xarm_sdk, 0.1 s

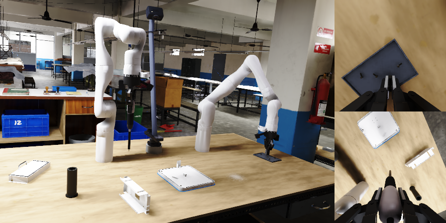R 341 -299 344, 0 1 -100, 86 -50 -1, 34. L 285 689 35, 0 0 -100, -87 50 0, 5. Camera 1456 -725 551, -86 47 -18, 47 88 8
right.set_servo_cartesian([340.9, -299.4, 344.4, -179.6, -0.7, 59.7])
right.set_gripper_position(340)
left.set_servo_cartesian([284.9, 689.1, 35.3, 179.8, -0.1, -120.0])
left.set_gripper_position(52)

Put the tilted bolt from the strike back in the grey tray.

right.set_servo_cartesian([340.9, -299.5, 345.3, -179.6, -0.7, 59.7])
right.set_gripper_position(0)
left.set_servo_cartesian([284.9, 689.0, 32.9, 179.8, 0.0, -120.0])
left.set_gripper_position(27)
